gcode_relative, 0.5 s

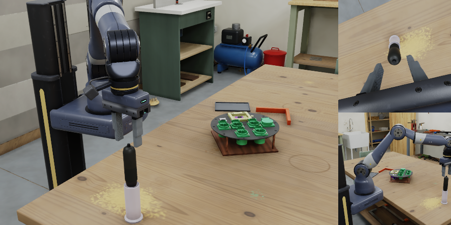R 415 -468 230, 0 1 -100, -96 26 0, 50. Base. Camera 859 -1240 652, -37 85 -38, 92 39 -2

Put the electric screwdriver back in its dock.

G91 G1 X-0.4 Y-0.3 Z19.6
